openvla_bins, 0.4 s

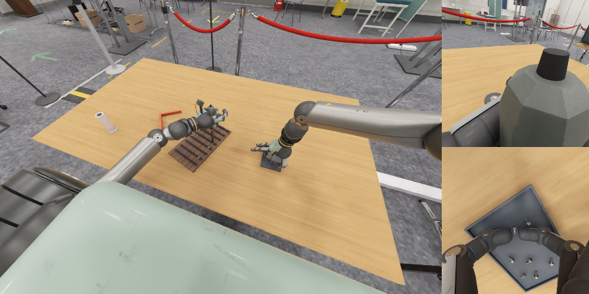R 241 73 718, -12 60 79, -67 -63 38, 6, tips 0 -12 129, 23 103 129, 0 11 131, -23 102 129. L 18 -164 683, 83 -42 36, 56 64 -54, 0, tips 0 -3 138, 23 33 50, 0 16 77, -23 33 49. Base. Head 20 55. Camera 635, 0 -57 -82

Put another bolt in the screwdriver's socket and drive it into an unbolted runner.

128 128 128 128 128 128 14 128 128 128 128 128 128 128 128 128 128 128 128 129 135 120 144 127 129 0 128 128 128 128 128 128 128 128 128 128 128 128 128 128 128 128 128
